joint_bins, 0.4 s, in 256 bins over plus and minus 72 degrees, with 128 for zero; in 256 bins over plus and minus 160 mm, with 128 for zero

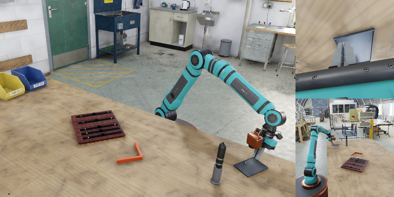R joints -69 24 88 -18 71 104, 415 721 31, 26 -15 -95, 49 87 0, 6. Base. Camera 1671 808 858, -77 -47 -43, -54 84 5

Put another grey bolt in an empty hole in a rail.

128 127 129 129 126 126 9 128 128 128
